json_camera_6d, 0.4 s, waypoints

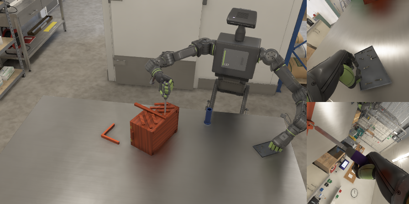R 57 -35 1620, -18 71 -68, 98 21 -4, 0, tips 35 64 103, 20 36 70, 5 35 69, -9 32 65, -21 38 55. L 712 281 1819, -6 74 67, 88 -28 39, 0, tips 18 -36 106, 19 -59 108, 6 -43 74, -10 -40 66, -22 -39 60. Base. Camera 2090, 1 -80 -60
{"right": {"position": [0.057, -0.035, 1.620], "rotation": [-0.114, 0.675, 0.729, 0.977, 0.208, -0.039], "gripper": 0.000, "thumb": [0.035, 0.064, 0.103], "index": [0.020, 0.036, 0.070], "middle": [0.005, 0.035, 0.069], "ring": [-0.009, 0.032, 0.065], "little": [-0.021, 0.038, 0.055]}, "left": {"position": [0.712, 0.281, 1.819], "rotation": [-0.473, -0.613, 0.633, 0.879, -0.276, 0.389], "gripper": 0.000, "thumb": [0.018, -0.036, 0.106], "index": [0.019, -0.059, 0.108], "middle": [0.006, -0.043, 0.074], "ring": [-0.010, -0.040, 0.066], "little": [-0.022, -0.039, 0.060]}, "base": [0.000, 0.000, 0.000]}

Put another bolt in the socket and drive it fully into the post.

{"right": {"position": [0.057, -0.030, 1.616], "rotation": [-0.118, 0.669, 0.734, 0.979, 0.200, -0.025], "gripper": 0.000, "thumb": [0.034, 0.064, 0.103], "index": [0.022, 0.045, 0.058], "middle": [0.005, 0.044, 0.058], "ring": [-0.009, 0.043, 0.052], "little": [-0.020, 0.038, 0.054]}, "left": {"position": [0.712, 0.281, 1.820], "rotation": [-0.473, -0.613, 0.633, 0.879, -0.276, 0.389], "gripper": 0.000, "thumb": [0.018, -0.036, 0.106], "index": [0.018, -0.059, 0.108], "middle": [0.006, -0.043, 0.073], "ring": [-0.010, -0.040, 0.066], "little": [-0.021, -0.039, 0.059]}, "base": [0.000, 0.000, 0.000]}
